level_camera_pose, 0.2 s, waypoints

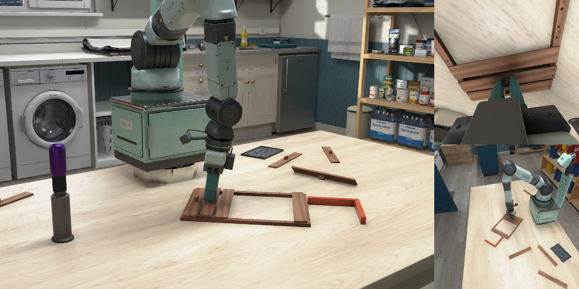R -13 449 1299, -14 99 1, -11 0 -99, 17. Camera 1243, 0 24 97, 100 -1 0
R497612575486599501489500401017

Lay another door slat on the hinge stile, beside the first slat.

R497613575486599501489500401012
